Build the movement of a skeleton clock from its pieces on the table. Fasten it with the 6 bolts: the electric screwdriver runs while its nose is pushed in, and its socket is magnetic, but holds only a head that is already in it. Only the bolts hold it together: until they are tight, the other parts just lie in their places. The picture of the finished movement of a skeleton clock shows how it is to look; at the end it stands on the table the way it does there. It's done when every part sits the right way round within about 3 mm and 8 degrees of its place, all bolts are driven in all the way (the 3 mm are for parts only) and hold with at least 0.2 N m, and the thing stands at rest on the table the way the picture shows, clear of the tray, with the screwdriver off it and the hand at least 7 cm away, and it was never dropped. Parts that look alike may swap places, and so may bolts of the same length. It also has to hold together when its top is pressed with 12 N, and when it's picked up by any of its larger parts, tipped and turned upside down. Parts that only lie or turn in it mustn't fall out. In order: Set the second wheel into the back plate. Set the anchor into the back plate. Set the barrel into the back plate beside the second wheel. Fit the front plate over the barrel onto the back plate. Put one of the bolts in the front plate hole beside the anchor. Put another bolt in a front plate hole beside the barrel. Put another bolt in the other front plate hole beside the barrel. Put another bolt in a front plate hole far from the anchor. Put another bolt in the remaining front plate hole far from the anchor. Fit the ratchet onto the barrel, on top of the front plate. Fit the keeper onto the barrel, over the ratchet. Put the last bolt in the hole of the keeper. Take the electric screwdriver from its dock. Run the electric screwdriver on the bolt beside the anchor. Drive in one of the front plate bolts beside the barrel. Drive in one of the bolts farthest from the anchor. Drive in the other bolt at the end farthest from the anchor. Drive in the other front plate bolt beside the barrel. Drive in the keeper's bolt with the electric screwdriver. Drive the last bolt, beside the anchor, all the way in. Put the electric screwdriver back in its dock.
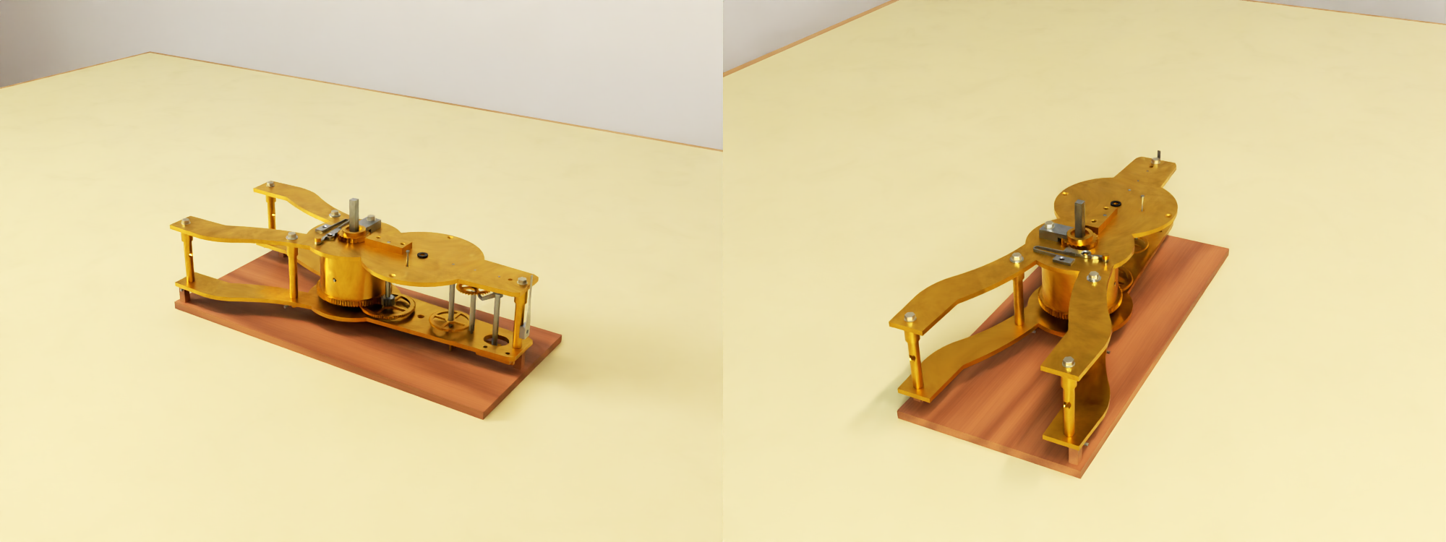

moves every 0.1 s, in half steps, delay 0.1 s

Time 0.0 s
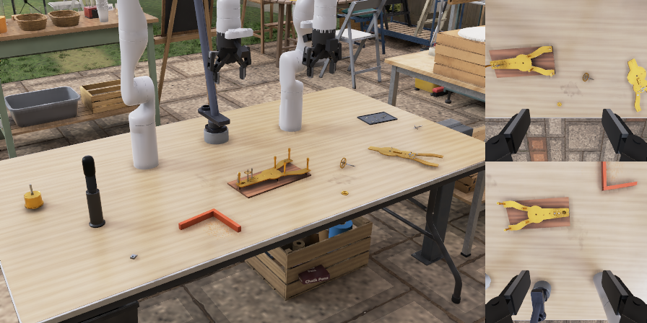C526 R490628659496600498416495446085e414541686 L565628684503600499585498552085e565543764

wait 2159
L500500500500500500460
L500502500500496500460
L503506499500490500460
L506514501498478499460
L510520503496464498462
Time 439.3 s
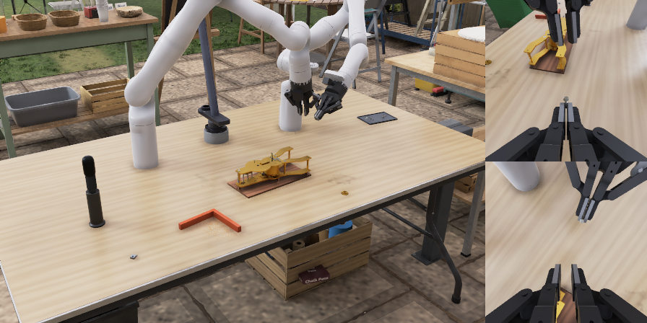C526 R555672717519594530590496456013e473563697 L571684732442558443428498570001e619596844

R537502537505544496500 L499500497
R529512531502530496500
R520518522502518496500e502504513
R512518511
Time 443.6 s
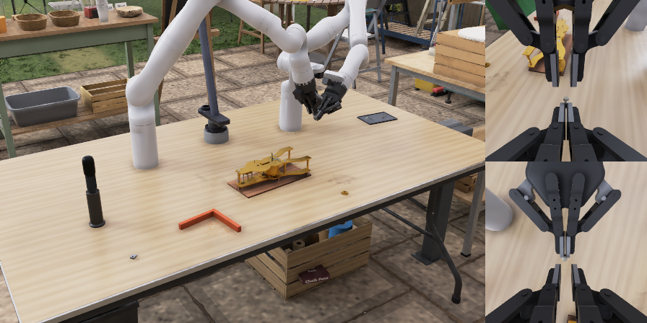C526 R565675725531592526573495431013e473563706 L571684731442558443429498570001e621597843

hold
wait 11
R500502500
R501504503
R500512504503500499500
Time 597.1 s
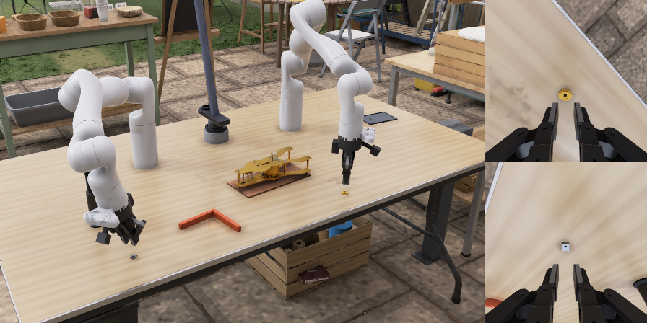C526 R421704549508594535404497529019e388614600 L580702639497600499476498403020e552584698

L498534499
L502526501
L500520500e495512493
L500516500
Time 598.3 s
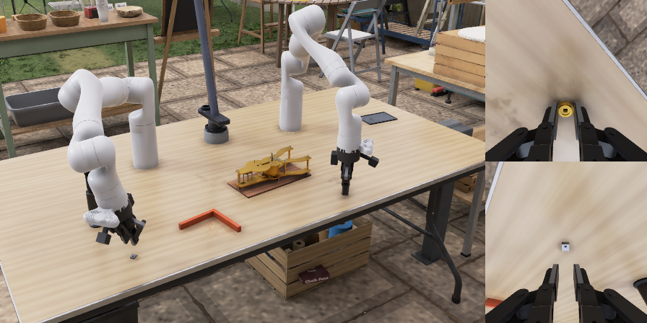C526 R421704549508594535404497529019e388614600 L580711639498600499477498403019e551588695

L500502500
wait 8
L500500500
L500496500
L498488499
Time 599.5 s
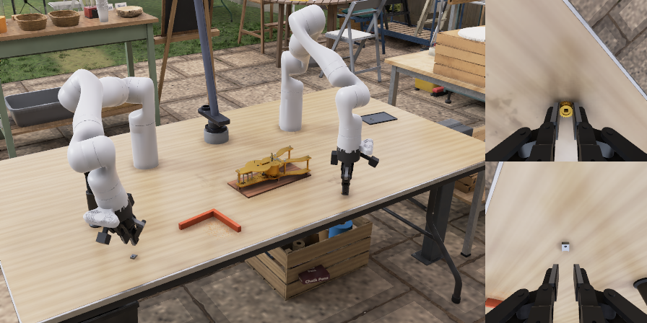C526 R421704549508594535404497529019e388614600 L580711639498600499477498403016e551588695

L493474501502496501500
L481462506504492502500
L464458517505486503500
L445456528507478504500
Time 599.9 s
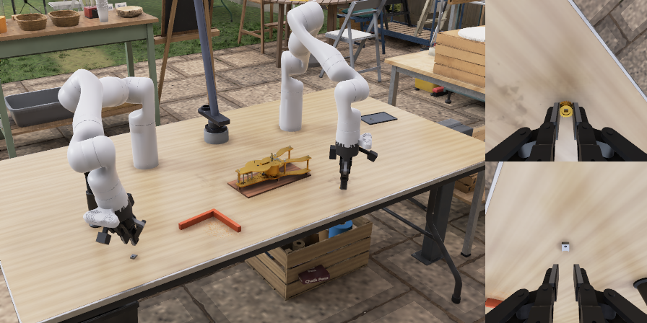C526 R421704549508594535404497529019e388614600 L578705640497600500481500402016e550585697

L431456534510472507500
L422456538511466510500
L414458539511464510500
L411458537510464512500
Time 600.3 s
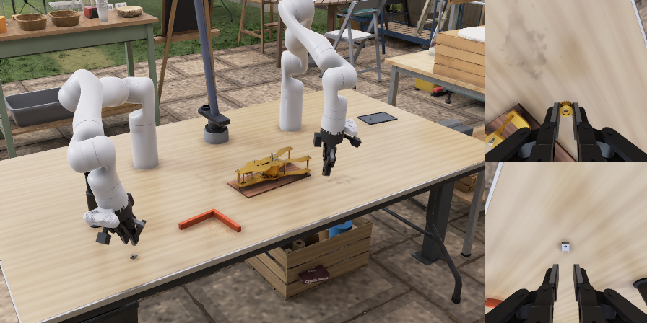C526 R421704549508593535404497529019e388614600 L560694647490599505507506400016e541577704

L411460537510464512500
L411462541509462514500
L407460544509462514500
L409458545506462514500
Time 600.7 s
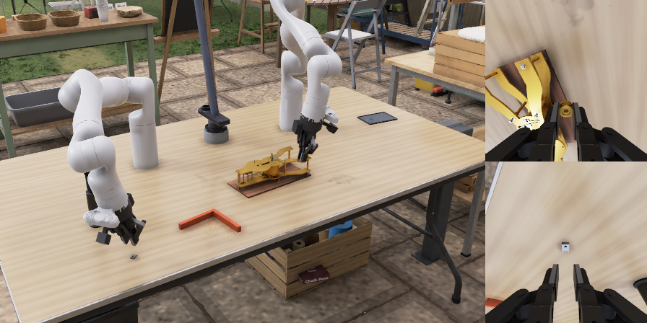C526 R421704549508593535404497529019e388614600 L541686656479598507533514407016e534569712

L416462540504466513500
L426472534505470512500
L446488526504476509500
L463502519501484507500e486490518
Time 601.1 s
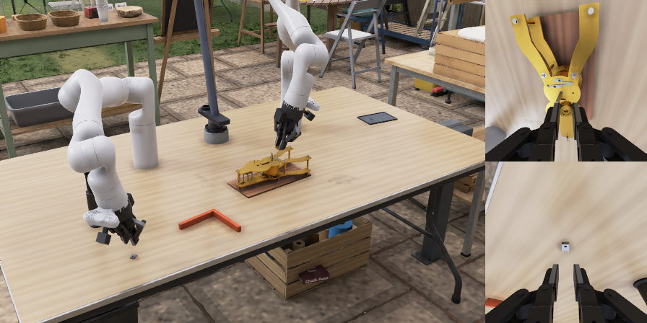C526 R421704549508593535404497529019e388614600 L527680662471596504551519416016e531563720

L482510509500492504500
L491514504
hold
L502504501
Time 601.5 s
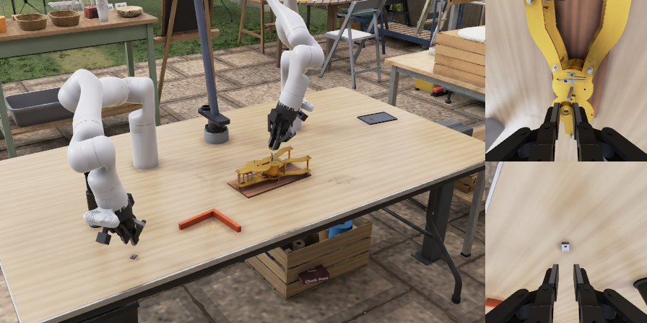C526 R421704549508593535404497529019e388614600 L523682664468595503554521419016e529563722

hold
hold
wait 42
L500504500
L502510501
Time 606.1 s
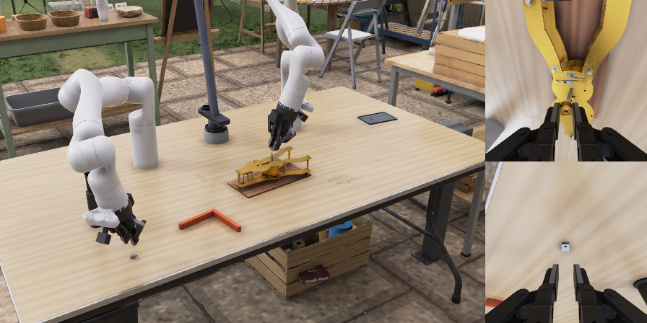C526 R421704549508594535404497529019e388614600 L524682664468595503554521419016e529563722

L504514502
L504516500501500503500
L500514500
L499512502
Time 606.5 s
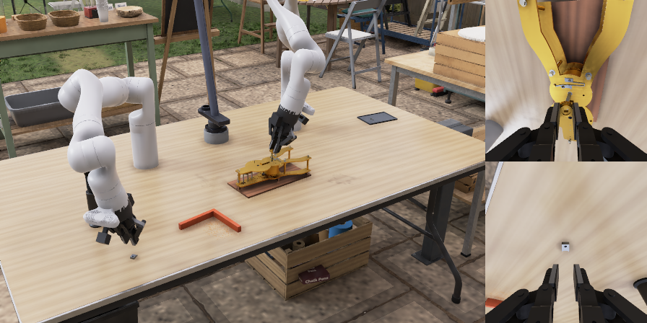C526 R421704549508594535404497529019e388614600 L524685664467595503554521419016e530564720

L496506500
hold
L496502500
L495502502
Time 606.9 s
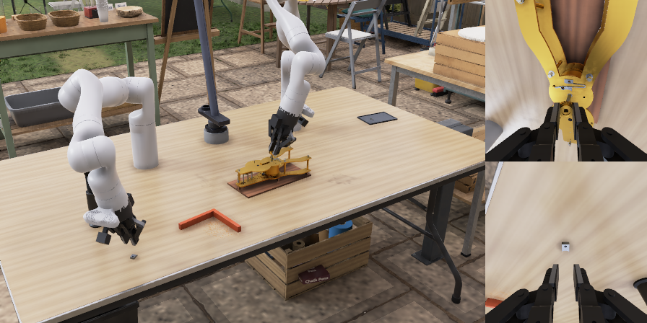C526 R422704549508594535404497529019e388614600 L524686664467594503554522419016e530564719

L493502501
L493502501500500500500
hold
hold
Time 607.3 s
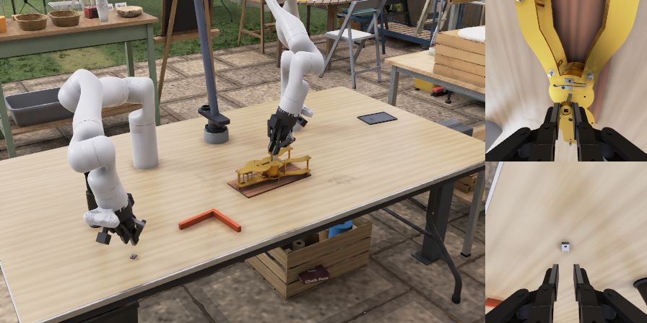C526 R421704549508594535404497529019e388614600 L523686664468595503555521419016e529564719

hold
hold
hold
hold
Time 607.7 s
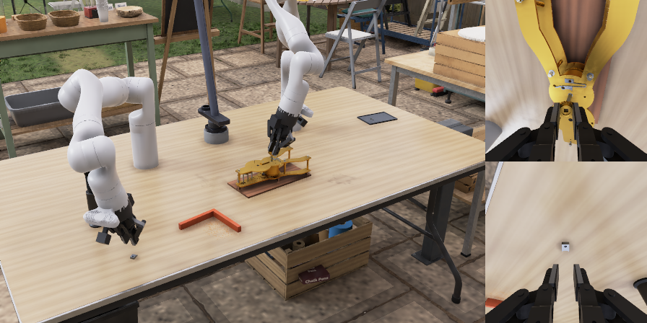C526 R421704549508594535404497529019e388614600 L523686664468595503555521419016e529564719

L496498500499500497500
L496498500498500495500
L496498500497500489500
L496500500497500485500
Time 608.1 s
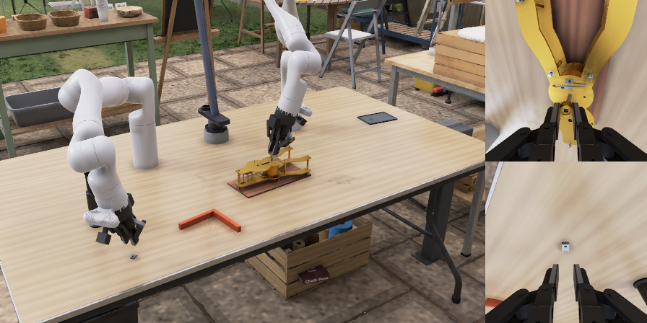C526 R421704549508594535404497529019e388614600 L523686664472596502556518419016e526564721

L495500502497502480500
L496500500495502479500
L496502500495500479500
L497502501497500480500
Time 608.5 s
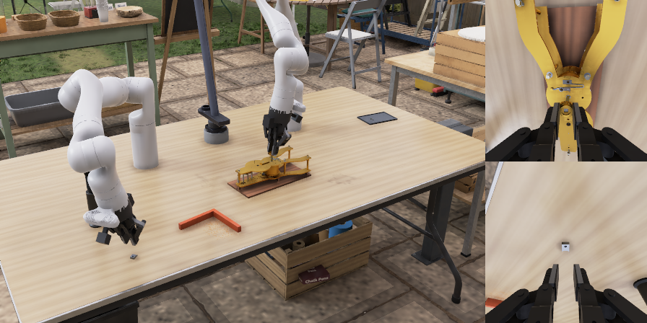C526 R422704549508593535404497529019e388614600 L522687664487599499557507418016e518563726

L497502501497500480500
L497502501497500485500
L498500499498500490500
hold
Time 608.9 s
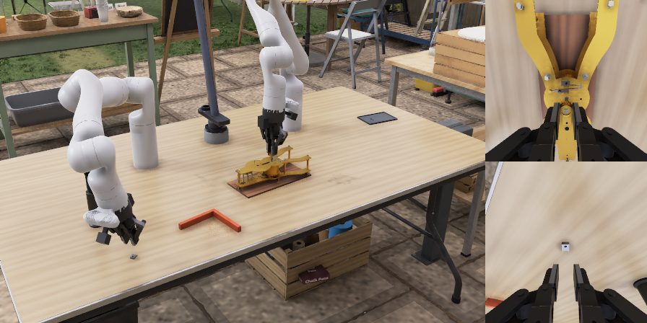C526 R421704549508593535404497529019e388614600 L521687664498600497558499418016e511564729

hold
L500500500
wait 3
L500504500
L502510501
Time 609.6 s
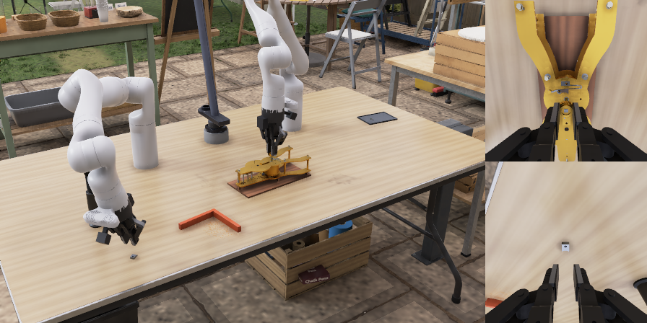C526 R421704549508594535404497529019e388614600 L521687664498600497557499418016e511564729

L504518502
L504520500
L501518498
L500516500
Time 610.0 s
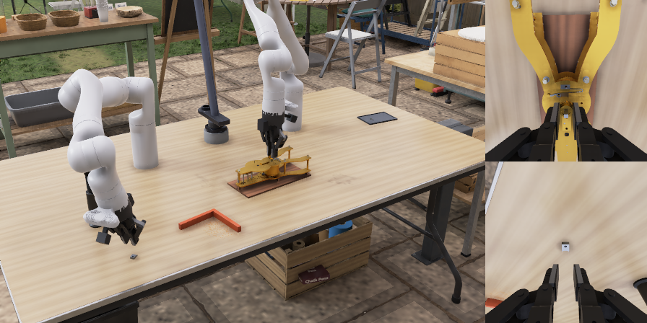C526 R421704549508594535404497529019e388614600 L522691664498600497557499418016e511566727

L500514500
L502510501500498500500
L500506500500494500500
L500504500500492500500
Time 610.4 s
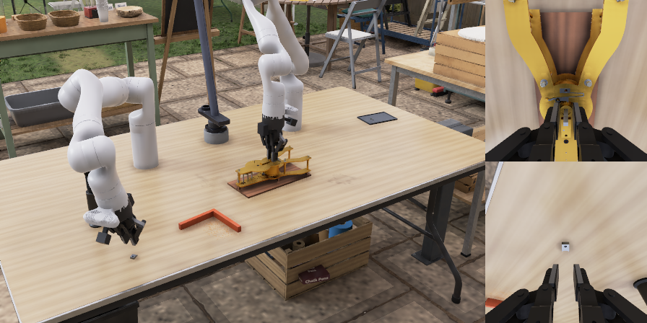C526 R421704549508594535404497529019e388614600 L522693664498600497558499418016e510567726

L500504500500498500500
L500504500500504500500
L500504500500510500500
L500504500500512500500
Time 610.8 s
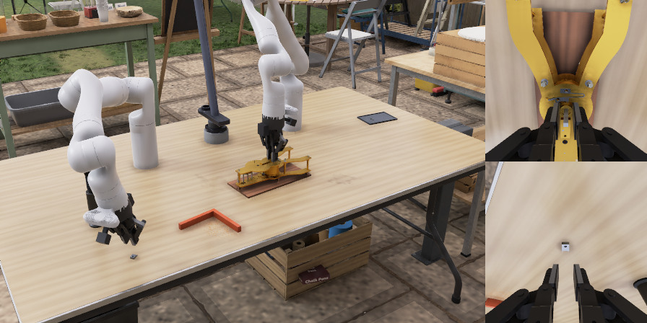C526 R421704549508594535404497529019e388614600 L522693664498600497559499420016e510567726

hold
L500504500500500500500
L500504500500496500500
L500504500500494500500
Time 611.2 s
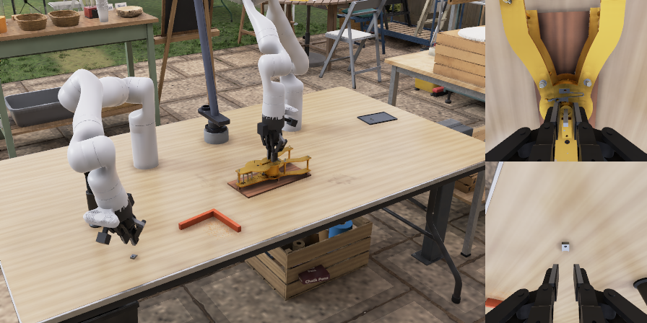C526 R421704549508594535404497529019e388614600 L521693664498600497556499417016e511567726

hold
hold
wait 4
L500504500500498500500
L500504500500494500500
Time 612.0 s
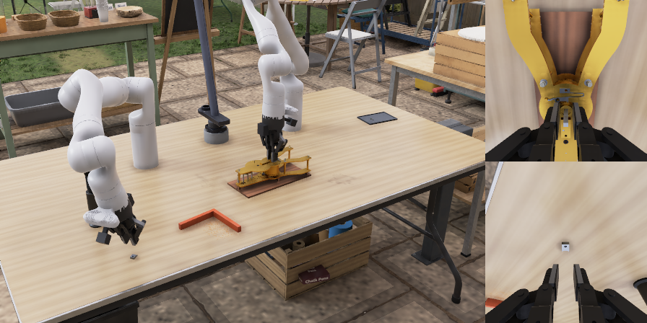C526 R421704549508594535404497529019e388614600 L521693664498600497558499418016e510567726

L499504502500492500500
hold
L499504502500502500500
L499504502502510501500
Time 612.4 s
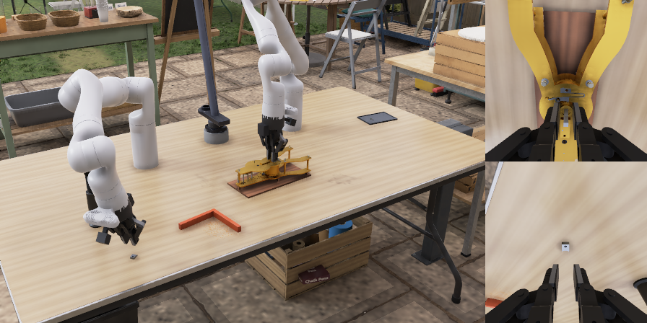C526 R421704549508594535404497529019e388614600 L521693664498600497561499421016e510567726

L499504502502514501500
L502504501500512500500
hold
L502502501500498500500
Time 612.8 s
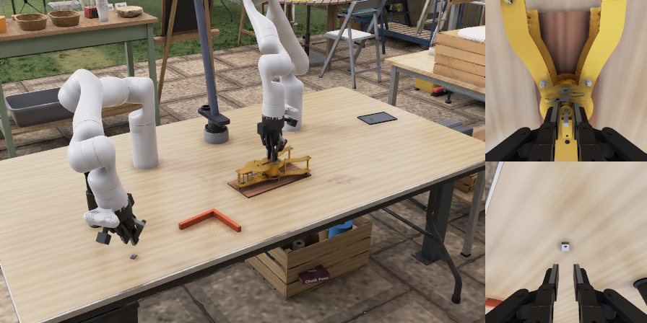C526 R421704549508594535404497529019e388614600 L521693665498600497554499416016e511566726

L502504501500494500500
L502504501500494500500
L502504501500496500500
hold
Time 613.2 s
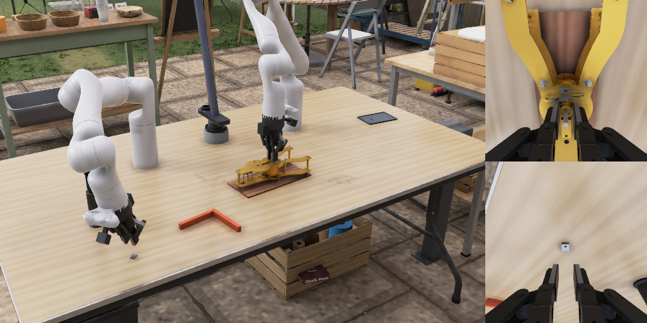C526 R421704549508594535404497529019e388614600 L522693664498600497557499418016e511566726

hold
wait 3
L502504501500498500500
L502504501500494500500
L501502503500490500500
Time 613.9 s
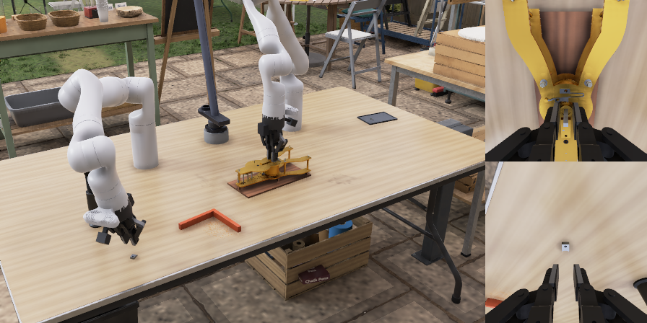C526 R421704549508594535404497529019e388614600 L522693664497600497558499419016e511566726

L501502503501490498500
L500502500503496499500
L500502500502504501500
L500502500500510500500
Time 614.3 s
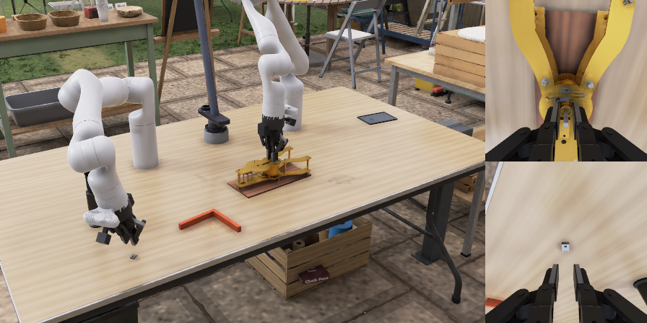C526 R421704549508594535404497529019e388614600 L522693664498600497562499421016e510567726

L500502500500514500500
L500502500500514500500
L502502501500512500500
L500502500500506500500
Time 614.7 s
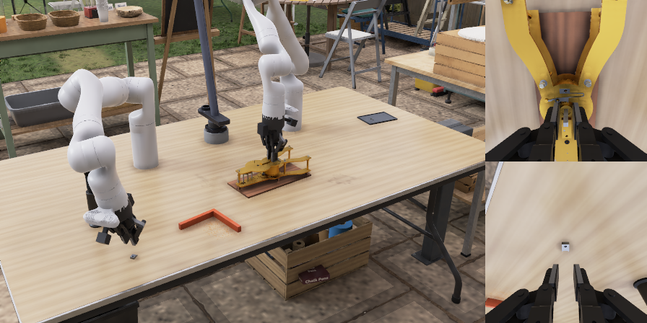C526 R421704549508594535404497529019e388614600 L521693665498600497555499417016e511566726

L500504500500498500500
L500504500500492500500
L500504500500492500500
L500504500500494500500
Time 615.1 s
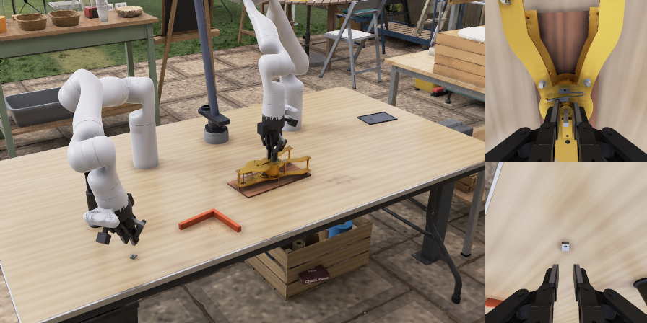C526 R421704549508594535404497529019e388614600 L521693664498600497556499417016e511566726

hold
hold
hold
hold
hold
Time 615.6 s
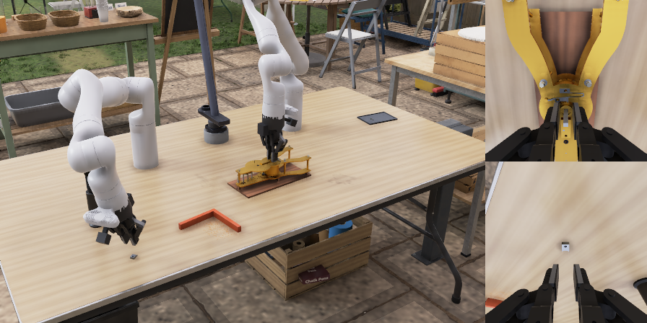C526 R421704549508594535404497529019e388614600 L521693664498600497558499418016e511567726

L500504500500498500500
L500502500500496500500
L500502500500492500500
L500504500500488500500
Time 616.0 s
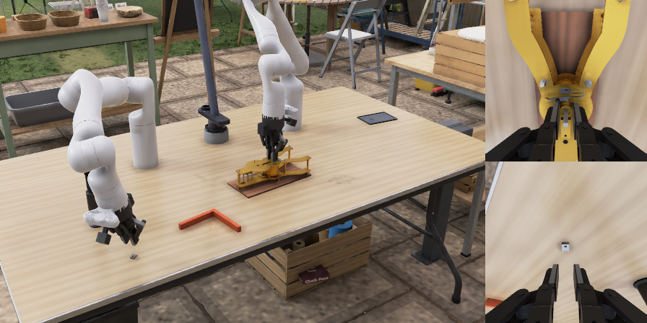C526 R421704549508594535404497529019e388614600 L522693664498600497560499420016e510567726

L500504500500490500500
L502504501500496500500
L502504501500504500500
L502504501502512501500
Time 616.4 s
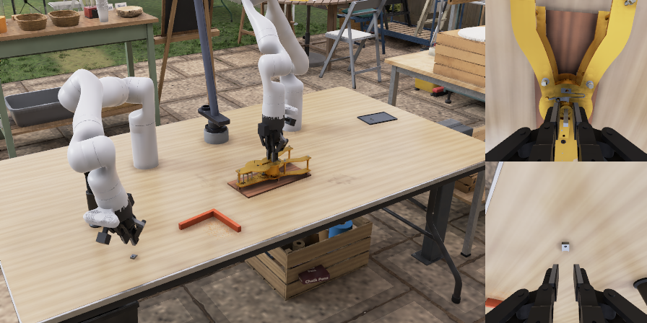C526 R421704549508594535404497529019e388614600 L522693664498600497562499422016e510567726

L502504501502514501500
L500504500500516500500
L500504500500516500500
L502504501500512500500
